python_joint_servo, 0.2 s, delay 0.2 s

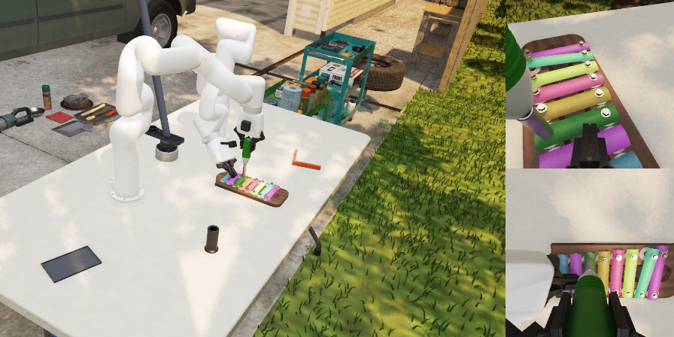R joints 11 6 39 121 -4 54 -40, 369 35 175, 0 2 -100, 100 4 0, 36. L joints 40 11 24 152 -122 48 159, 331 -3 49, 78 -26 -56, -31 -95 1, 0. Camera 1058 -1475 1010, -35 80 -49, 88 46 12
right.servo_j([0.196, 0.103, 0.684, 2.106, -0.065, 0.950, -0.697])
right.gripper.move(0.036)
left.servo_j([0.702, 0.191, 0.417, 2.648, -2.125, 0.833, 2.770])
left.gripper.move(0.000)

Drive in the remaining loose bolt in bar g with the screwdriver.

right.servo_j([0.189, 0.073, 0.684, 2.102, -0.035, 0.969, -0.721])
right.gripper.move(0.026)
left.servo_j([0.700, 0.201, 0.414, 2.649, -2.128, 0.831, 2.770])
left.gripper.move(0.001)
